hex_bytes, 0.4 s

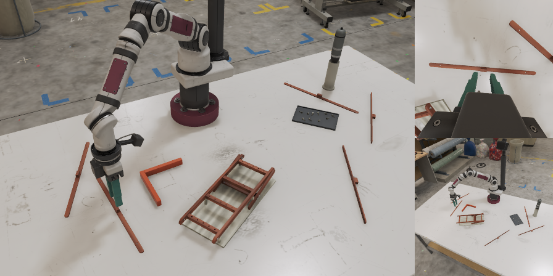R -236 774 709, -1 100 0, -53 0 85, 28. Camera 827, 0 63 78, 100 0 0

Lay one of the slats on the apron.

8177F993A800800800A6C
